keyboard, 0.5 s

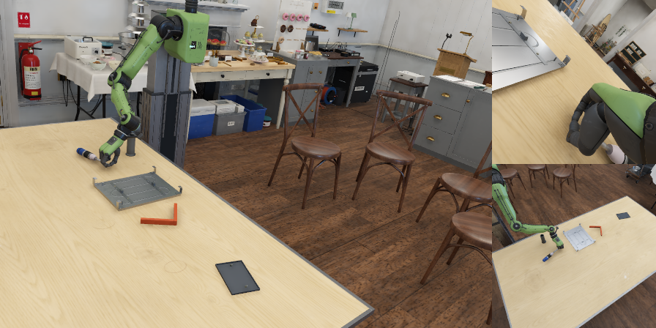R -486 886 1775, -10 99 4, -56 -2 -83, 0, tips 18 38 106, 19 51 107, 7 45 64, -11 42 57. Base. Camera 1657, 6 40 91, 99 -15 0

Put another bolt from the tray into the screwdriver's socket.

> a1 f2 k3 l2
